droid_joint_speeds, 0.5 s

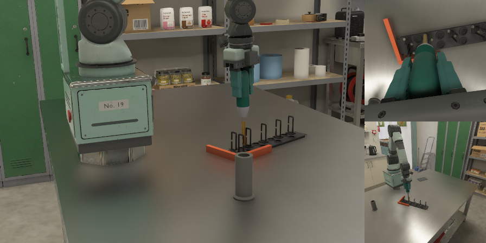R joints 19 29 5 130 -3 19 56, 360 -116 173, 4 2 -100, 92 38 5, 36. Camera -203 -1332 449, 29 92 -26, 95 -31 -3

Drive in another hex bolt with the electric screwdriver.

[-0.01, 0.03, -0.01, 0.00, 0.00, -0.03, 0.00, 0.73]
